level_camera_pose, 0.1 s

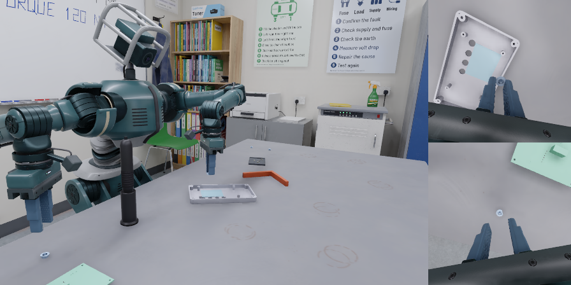R -350 296 541, 1 100 0, 5 0 -100, 30. L -5 306 939, 0 100 1, -33 -1 94, 14. Base. Camera 379, 1 22 98, 100 -2 0
R412574385501600500505500400030 L499576485500600501467499594014 B500500500

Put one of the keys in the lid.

L497577473500600500479500598000
